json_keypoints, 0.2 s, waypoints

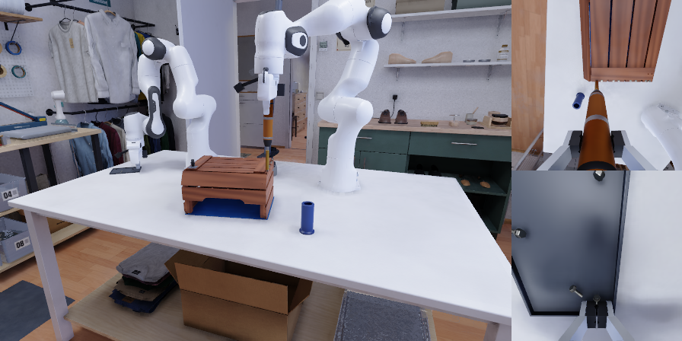R 155 -691 16, 0 0 -100, -81 -59 0, 2. L 451 173 369, 2 -3 -100, -97 -23 -1, 31. Camera 1372 523 468, -88 -38 -29, -39 92 -1
{"right": {"points": [154.1, -691.1, 135.8, 163.3, -684.7, 15.9, 145.8, -697.6, 15.8]}, "left": {"points": [449.2, 176.5, 489.3, 426.3, 167.6, 369.1, 475.8, 179.2, 369.6]}}

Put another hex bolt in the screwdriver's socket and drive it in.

{"right": {"points": [154.0, -691.0, 135.9, 163.8, -684.1, 15.9, 145.0, -697.9, 15.9]}, "left": {"points": [449.0, 176.3, 490.3, 441.2, 171.1, 370.3, 460.7, 175.7, 370.5]}}
